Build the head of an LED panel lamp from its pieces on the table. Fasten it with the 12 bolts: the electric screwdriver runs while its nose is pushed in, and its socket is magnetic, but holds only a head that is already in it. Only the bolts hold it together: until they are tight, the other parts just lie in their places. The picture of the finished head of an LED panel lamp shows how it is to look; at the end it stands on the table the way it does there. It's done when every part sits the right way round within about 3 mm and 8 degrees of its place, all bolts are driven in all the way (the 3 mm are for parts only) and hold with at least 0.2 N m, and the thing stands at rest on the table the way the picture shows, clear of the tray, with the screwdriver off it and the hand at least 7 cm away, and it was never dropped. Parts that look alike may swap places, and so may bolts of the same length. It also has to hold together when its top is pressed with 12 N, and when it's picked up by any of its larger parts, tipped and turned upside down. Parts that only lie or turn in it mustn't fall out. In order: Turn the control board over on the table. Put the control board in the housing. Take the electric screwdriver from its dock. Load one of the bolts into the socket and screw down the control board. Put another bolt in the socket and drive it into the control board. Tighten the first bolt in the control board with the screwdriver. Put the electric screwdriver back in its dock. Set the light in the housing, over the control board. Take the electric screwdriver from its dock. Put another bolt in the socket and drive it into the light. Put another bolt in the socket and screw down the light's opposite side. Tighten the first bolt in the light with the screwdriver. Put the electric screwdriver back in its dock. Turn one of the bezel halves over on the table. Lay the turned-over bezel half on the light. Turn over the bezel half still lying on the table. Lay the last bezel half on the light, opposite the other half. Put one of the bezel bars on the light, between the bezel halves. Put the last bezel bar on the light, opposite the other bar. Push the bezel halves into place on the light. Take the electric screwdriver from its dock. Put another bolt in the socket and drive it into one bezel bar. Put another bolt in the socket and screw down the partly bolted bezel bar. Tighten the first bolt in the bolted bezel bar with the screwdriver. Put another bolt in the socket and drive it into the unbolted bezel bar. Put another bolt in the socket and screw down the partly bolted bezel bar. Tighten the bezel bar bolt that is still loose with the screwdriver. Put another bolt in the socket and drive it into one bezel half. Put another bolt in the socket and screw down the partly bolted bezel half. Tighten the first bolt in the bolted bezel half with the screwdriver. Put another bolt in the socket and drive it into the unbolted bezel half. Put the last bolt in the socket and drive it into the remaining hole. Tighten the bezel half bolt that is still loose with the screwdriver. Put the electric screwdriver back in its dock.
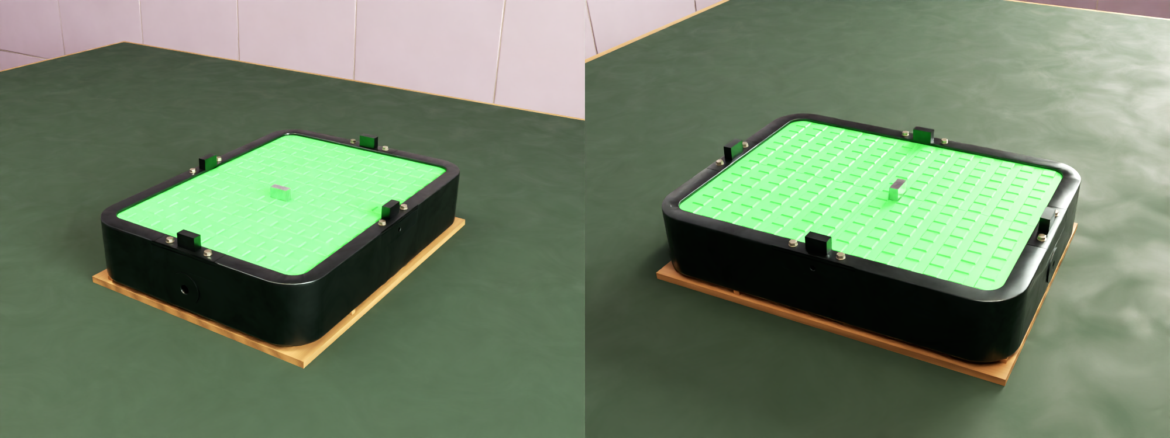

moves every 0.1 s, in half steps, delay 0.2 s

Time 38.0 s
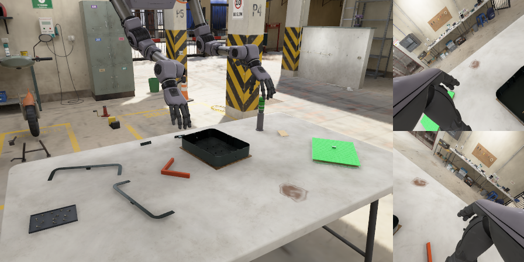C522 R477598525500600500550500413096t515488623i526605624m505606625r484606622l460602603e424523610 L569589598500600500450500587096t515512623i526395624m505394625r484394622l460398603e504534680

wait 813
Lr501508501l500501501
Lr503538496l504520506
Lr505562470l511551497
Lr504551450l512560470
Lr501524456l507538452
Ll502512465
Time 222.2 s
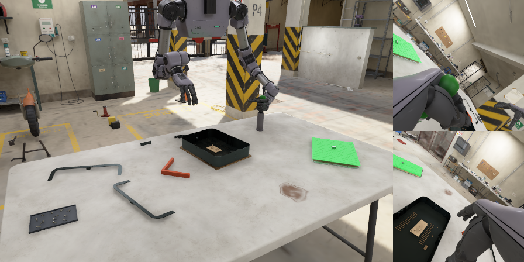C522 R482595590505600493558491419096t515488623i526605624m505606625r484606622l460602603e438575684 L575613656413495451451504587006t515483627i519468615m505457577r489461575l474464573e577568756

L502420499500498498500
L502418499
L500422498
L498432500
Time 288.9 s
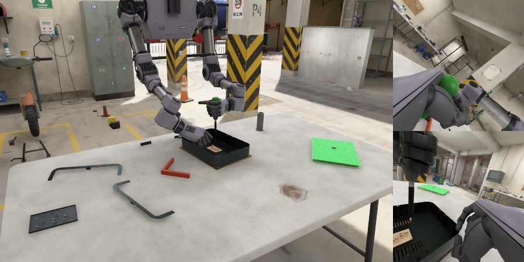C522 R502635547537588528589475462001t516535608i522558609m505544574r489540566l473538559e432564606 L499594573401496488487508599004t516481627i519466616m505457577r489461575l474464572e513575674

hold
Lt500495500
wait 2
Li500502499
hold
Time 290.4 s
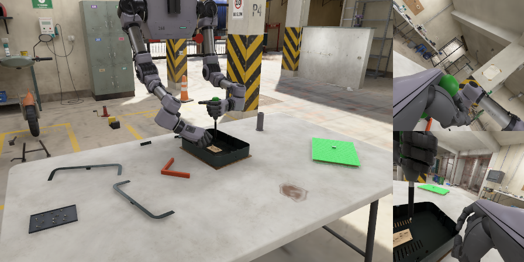C522 R502635547537588528589475462001t516535608i522558609m505544574r489540566l473538559e432564606 L499594573401496488487508599005t515481627i519467616m505457577r489461575l474464572e513575674

hold
hold
hold
hold
hold
Li500502498
hold
Li500501499
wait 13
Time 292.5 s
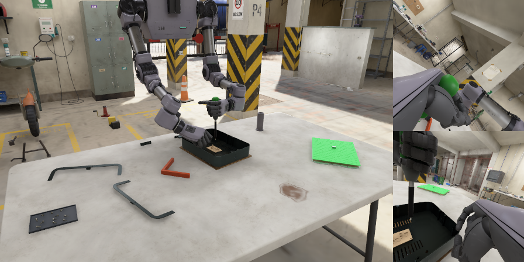C522 R502635547537588528589475462001t516535608i522558609m505544574r489540566l473538559e432564606 L499594573401496488487508599004t515481627i519467615m505457577r489461575l474464572e513575674

hold
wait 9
L500502500i500500501
L500510500
L500520498i500501499
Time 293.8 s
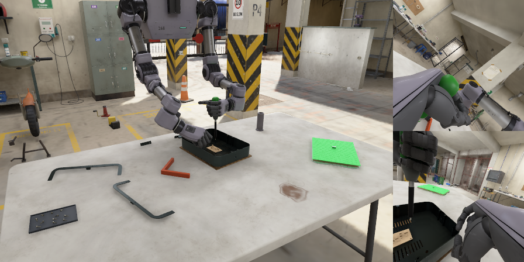C522 R502635547537588528589475462001t516535608i522558609m505544574r489540566l473538559e432564606 L499594573401496488487508599004t515481627i519467615m505457577r489461575l474464572e513575674

L501530496i500503498
L499538496
L499544496502500499500i500501499
L501542496
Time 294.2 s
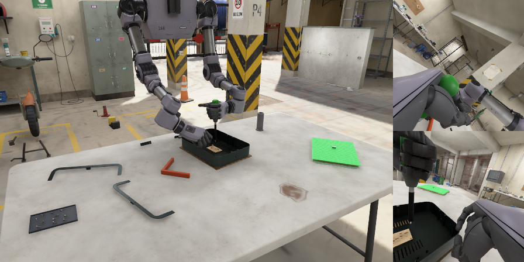C522 R502635547537588528589475462001t516535608i522558609m505544574r489540566l473538559e432564606 L499599573401495488487508599005t515481627i519467615m505457577r489461575l474464572e515574671

L502534499
L500524500
L500518500
L498512500
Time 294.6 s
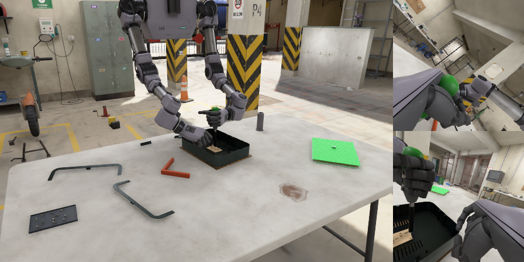C522 R502635547537588528589475462001t516535608i522558609m505544574r489540566l473538559e432564606 L499608573401495488487508599004t515481627i519467615m505457577r489461575l474464572e518572666

L500506498
L500500498
hold
hold
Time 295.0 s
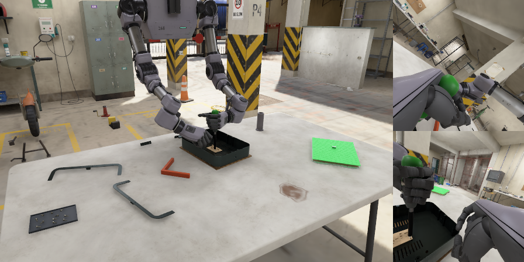C522 R502635547537588528589475462001t516535608i522558609m505544574r489540566l473538559e432564606 L499610572401495488487507599004t515481627i519467615m505457577r489461575l474464572e518572665

hold
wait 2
L500502500
hold
L502504500
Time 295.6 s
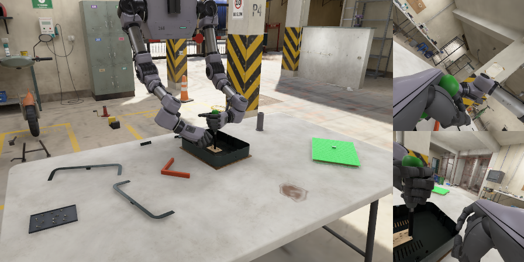C522 R502635547537588528589475462001t516535608i522558609m505544574r489540566l473538559e432564606 L499610573401496488487507599004t515481627i519467615m505457577r489461575l474464572e518572665

L502504499
L500504498
hold
L500502500
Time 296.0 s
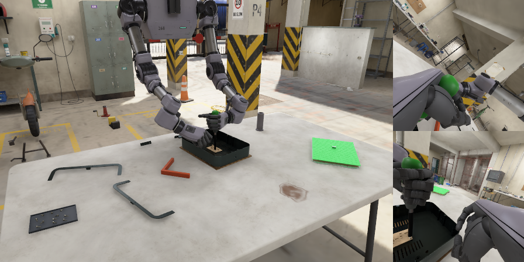C522 R502635547537588528589475462001t516535608i522558609m505544574r489540566l473538559e432564606 L499611573401496488487507599004t515481627i519467615m505457577r489461575l474464572e519571664

L502502500
L502502500
L500502498
hold
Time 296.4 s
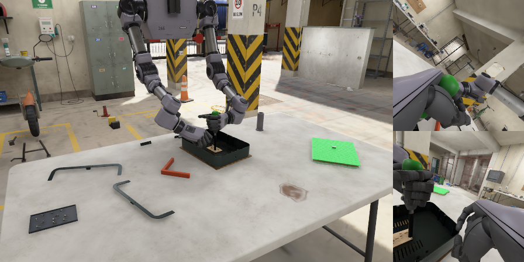C522 R502635547537588528589475462001t516535608i522558609m505544574r489540566l473538559e432564606 L499611573401496488487507599004t515481627i519467615m505457577r489461575l474464572e519571664

L500498500
hold
hold
hold
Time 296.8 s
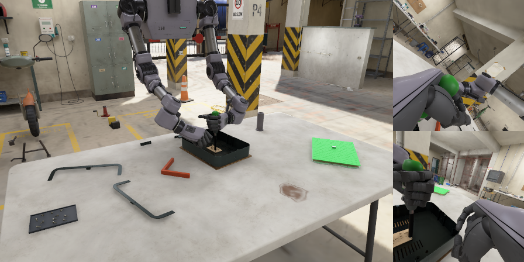C522 R502635547537588528589475462001t516535608i522558609m505544574r489540566l473538559e432564606 L499611573401496488487507599004t515481627i519467615m505457577r489461575l474464572e519571664

hold
L500500500
hold
hold
hold
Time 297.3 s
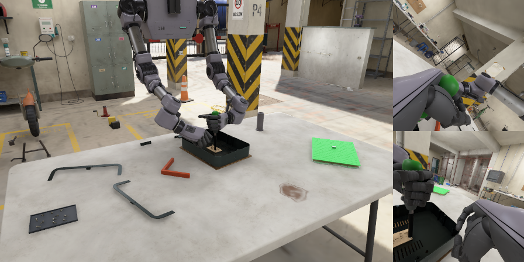C522 R502635547537588528589475462001t516535608i522558609m505544574r489540566l473538559e432564606 L499611573401496488487507599004t515481627i519467615m505457577r489461575l474464572e519571664

hold
Li500500501
hold
Li500501499
Li500503498
hold
Li500501499
hold
hold
Li500501500
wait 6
Li500502498
hold
Li500501499
Li500500501
hold
Li500501499
Li500503498
hold
Li500501499
hold
hold
Li500501500
hold
L500498498
L500496498i500502499
L500494498
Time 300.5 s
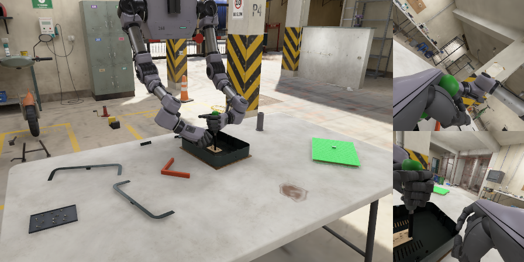C522 R502635547537588528589475462001t516535608i522558609m505544574r489540566l473538559e432564606 L499611573401496488487507599004t515481627i519467616m505457577r489461575l474464572e519571664

L500494498
hold
hold
L502498500
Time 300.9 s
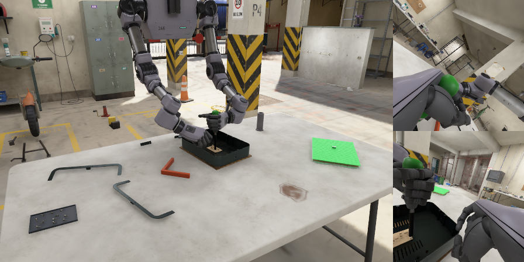C522 R502635547537588528589475462001t516535608i522558609m505544574r489540566l473538559e432564606 L499610572401496488487507599004t515481627i519467616m505457577r489461575l474464572e519571664

hold
hold
hold
hold
hold
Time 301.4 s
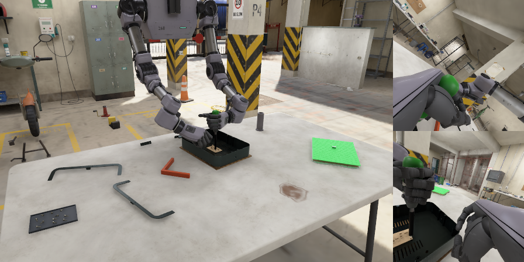C522 R502635547537588528589475462001t516535608i522558609m505544574r489540566l473538559e432564606 L500610572401496488487507599004t515481627i519467616m505457577r489461575l474464572e519572664

hold
hold
Li500502498
hold
Li500501499
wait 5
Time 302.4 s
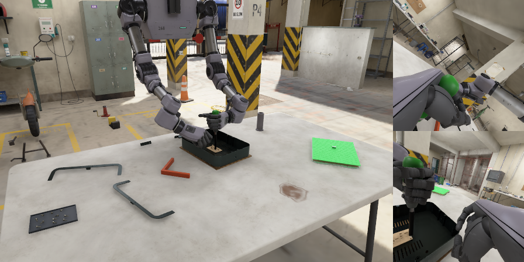C522 R502635547537588528589475462001t516535608i522558609m505544574r489540566l473538559e432564606 L500610572401496488487507599004t515481627i519467615m505457577r489461575l474464572e519572664

hold
hold
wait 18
Li500500501 B500502498
B500504495
